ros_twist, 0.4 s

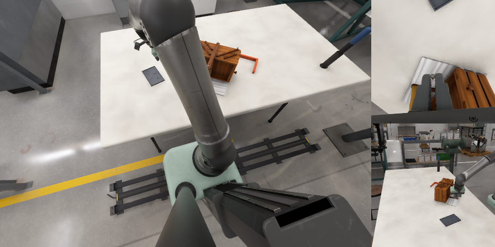R 564 61 145, -7 -41 -91, 98 -17 1, 6. Base. Camera -10 134 622, 39 -11 -91, -28 -96 0

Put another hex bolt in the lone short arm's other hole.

twist: {linear: {x: -0.063, y: -0.169, z: 0.093}, angular: {x: 0.63, y: -0.23, z: -0.72}}
gripper: {position: 0.000}
cmd_vel: {linear: {x: 0.000, y: 0.000}, angular: {z: 0.000}}
